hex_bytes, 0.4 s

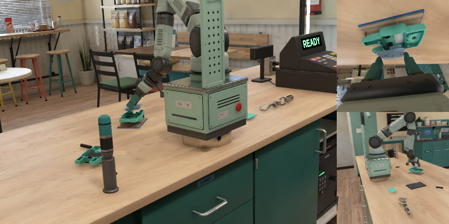R -185 460 1919, -64 76 15, -22 1 -97, 58. Camera 552, -1 26 97, 100 5 0

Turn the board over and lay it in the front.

89B87F8D97C87EB7D0737
